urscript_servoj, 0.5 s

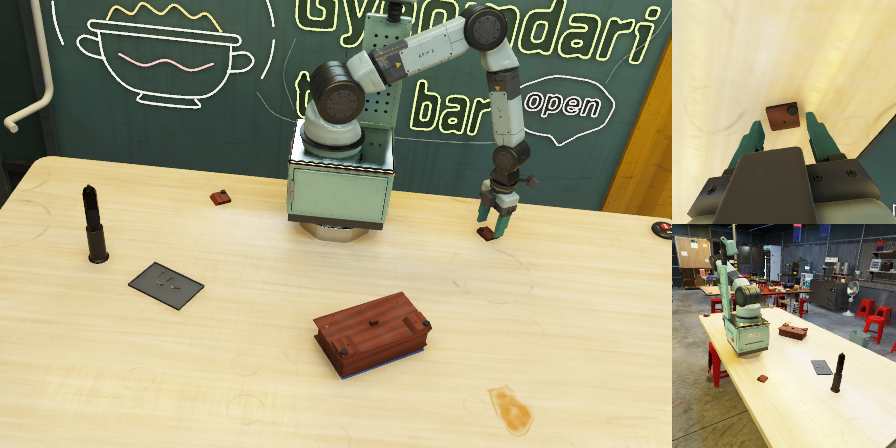R joints -105 57 -18 108 45 22 111, -4 418 794, 0 -1 -100, -86 -51 1, 60. Camera 1511 -35 1917, -79 2 -61, -4 99 9
servoj([-1.8308, 0.9999, -0.3205, 1.8855, 0.7825, 0.3875, 1.9440])
rq_move(91)

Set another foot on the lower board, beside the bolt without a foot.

servoj([-1.8094, 1.0467, -0.2933, 1.8602, 0.7998, 0.3573, 1.9322])
